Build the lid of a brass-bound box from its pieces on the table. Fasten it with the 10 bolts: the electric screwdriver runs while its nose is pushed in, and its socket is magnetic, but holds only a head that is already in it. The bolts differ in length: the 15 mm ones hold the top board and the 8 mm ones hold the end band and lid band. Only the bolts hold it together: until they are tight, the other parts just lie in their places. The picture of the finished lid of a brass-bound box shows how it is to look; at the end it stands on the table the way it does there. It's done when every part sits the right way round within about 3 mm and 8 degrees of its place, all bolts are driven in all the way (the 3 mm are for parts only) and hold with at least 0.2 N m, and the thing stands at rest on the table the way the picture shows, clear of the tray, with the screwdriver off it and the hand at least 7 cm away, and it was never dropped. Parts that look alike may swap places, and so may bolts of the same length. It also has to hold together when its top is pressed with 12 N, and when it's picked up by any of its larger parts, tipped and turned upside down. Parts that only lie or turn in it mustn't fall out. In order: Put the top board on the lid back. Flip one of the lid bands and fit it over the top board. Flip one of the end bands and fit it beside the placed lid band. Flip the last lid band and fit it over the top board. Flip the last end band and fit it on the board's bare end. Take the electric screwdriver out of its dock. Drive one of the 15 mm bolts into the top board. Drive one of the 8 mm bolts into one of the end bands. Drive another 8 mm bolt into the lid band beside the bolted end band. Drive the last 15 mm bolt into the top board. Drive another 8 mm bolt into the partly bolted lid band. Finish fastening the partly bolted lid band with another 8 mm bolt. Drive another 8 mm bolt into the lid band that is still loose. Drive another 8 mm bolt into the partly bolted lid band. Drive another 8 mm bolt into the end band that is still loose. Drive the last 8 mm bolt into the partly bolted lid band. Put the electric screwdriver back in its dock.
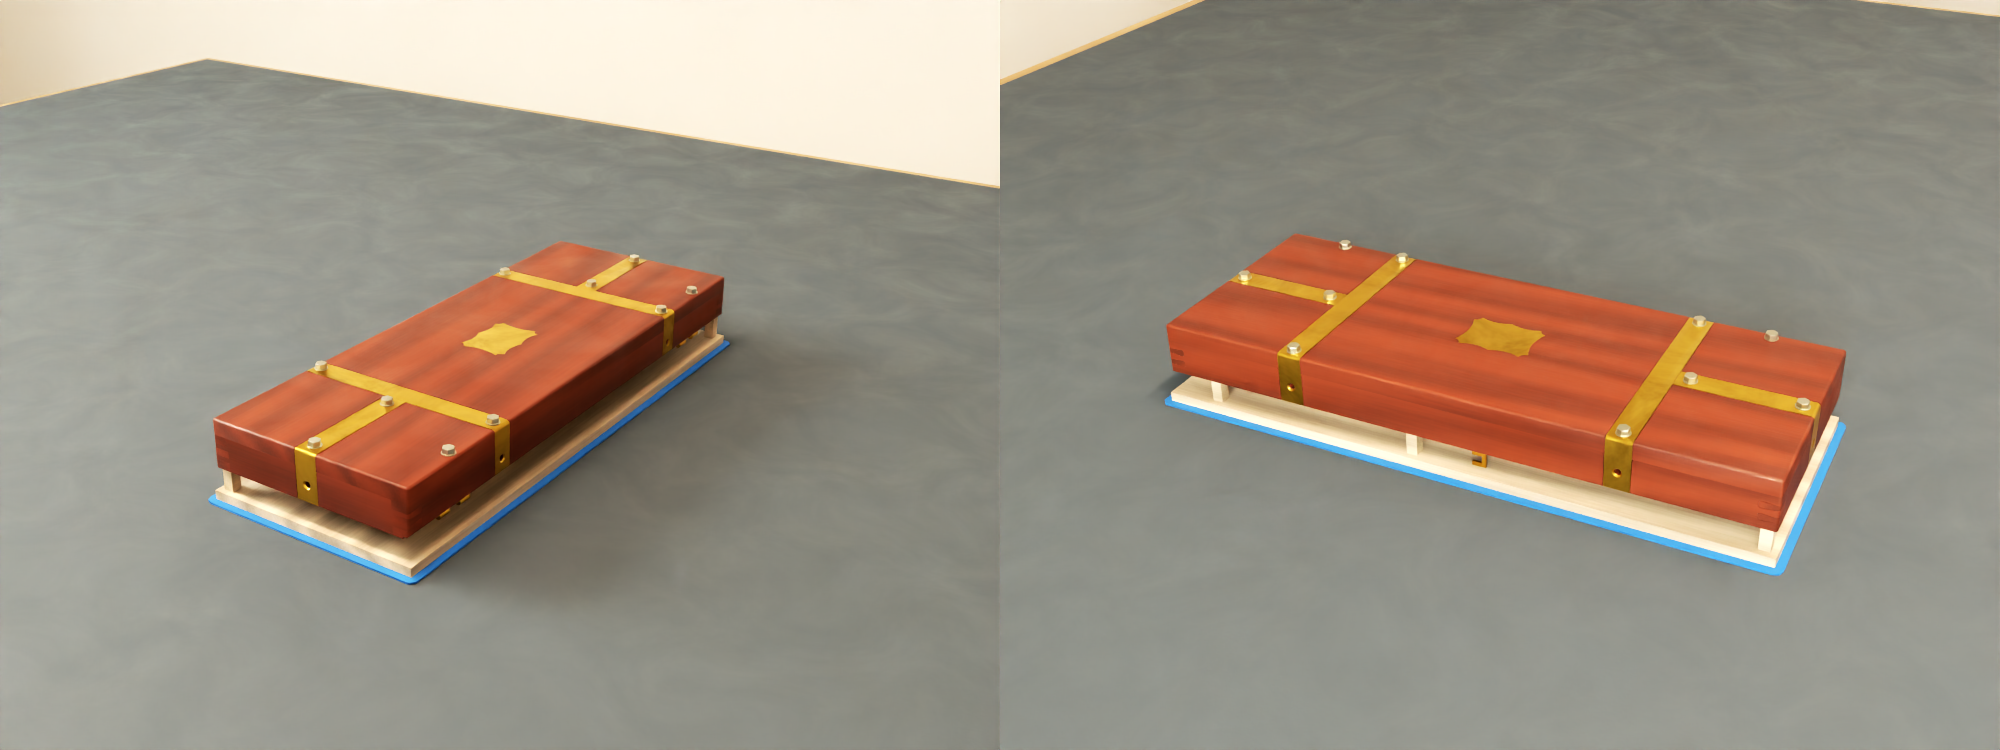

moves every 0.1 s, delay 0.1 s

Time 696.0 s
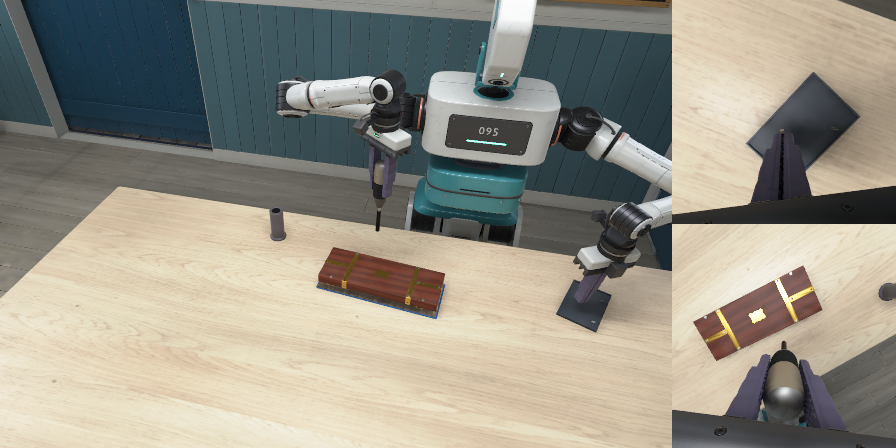C538 R531671499499600499441501581037e473632543 L651724460495599512597502524001e719668492

R555500496500501499500 L458485521517497507500
R555505497500502499500 L456487522518497508500
R554510497e531485467 L456490523517497508500
R548513498500501499500 L456494523517497507500
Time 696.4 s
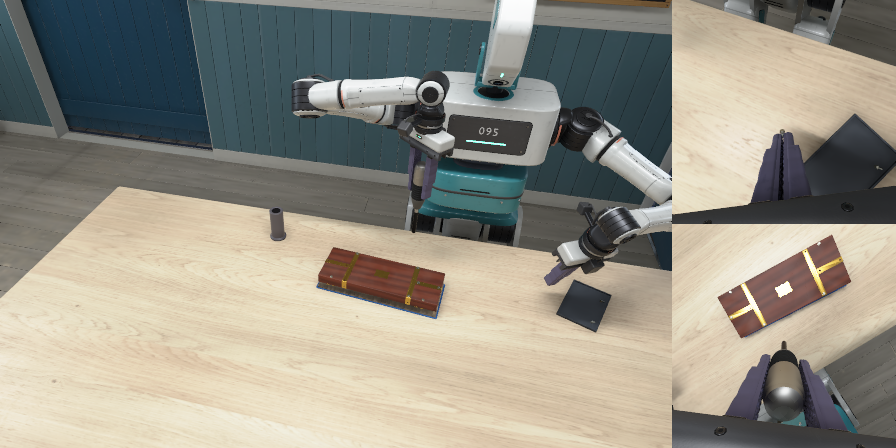C538 R555672498499600499443500582037e484624526 L632718469484592537595505530001e708672483

R539513498 L455497522518497507500
R529510498500501499500 L454498522518497507500
R519507498 L455499521517497507500
R510503499 L456501521517497507500
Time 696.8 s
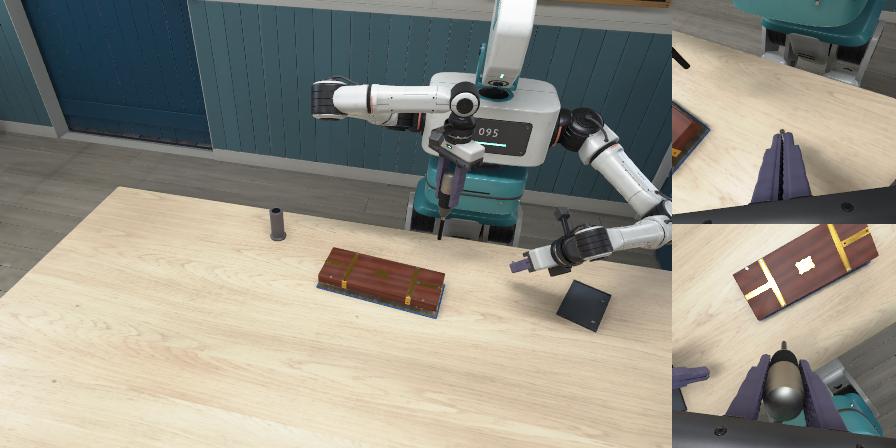C538 R570678497499600499444500583037e497620515 L612716479473577558593506535001e696679477

L456503520517497507500
L457506520517498507500
R500499500 L458508520517498506500
L460511519517498506500
